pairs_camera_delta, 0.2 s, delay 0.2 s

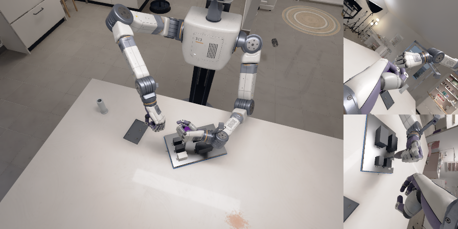R -96 69 925, -41 74 53, 86 51 -4, 3, tips 18 34 106, 18 61 108, 7 43 75, -10 40 66, -21 39 59. L 27 34 932, -68 -64 35, 70 -44 56, 0, tips 38 -65 102, 20 -36 72, 5 -34 72, -9 -30 70, -22 -30 69. Base. Camera 1784, 2 -56 -83

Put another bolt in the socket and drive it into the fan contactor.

R: grip=+1 thumb thumb_x=+0 thumb_y=+0 thumb_z=+0 middle middle_x=+0 middle_y=+0 middle_z=+0 ring ring_x=+0 ring_y=+0 ring_z=-1 little little_x=+0 little_y=+0 little_z=+1 | L: position x=+0 y=+2 z=+3 rotation rx=-0.1 ry=+0.0 rz=+0.0 thumb thumb_x=-4 thumb_y=-5 thumb_z=-3 index index_x=+1 index_y=-8 index_z=-17 middle middle_x=+0 middle_y=-7 middle_z=-19 ring ring_x=-2 ring_y=-12 ring_z=-23 little little_x=+0 little_y=-11 little_z=-25 | base forward=+0 left=+0 turn_left=+0.0
